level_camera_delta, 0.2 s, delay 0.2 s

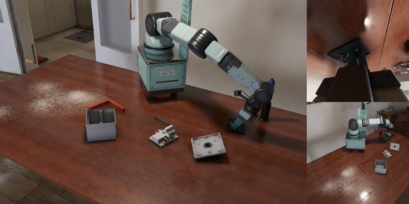R 384 798 1201, -35 90 25, -59 0 -81, 11. Camera 820, 0 49 87, 100 -1 0

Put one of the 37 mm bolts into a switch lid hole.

R500503500
